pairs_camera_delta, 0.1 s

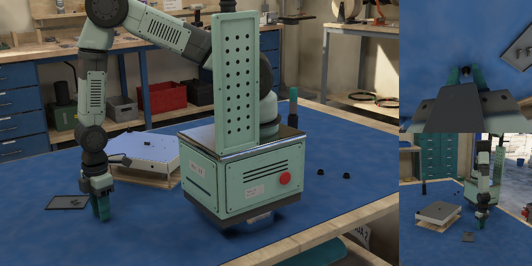R -269 218 1185, 4 94 34, -64 -23 73, 32. Camera 608, -5 -94 -34

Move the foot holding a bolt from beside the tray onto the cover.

rotation rx=+0.1 ry=+0.0 rz=+0.0 grip=-17
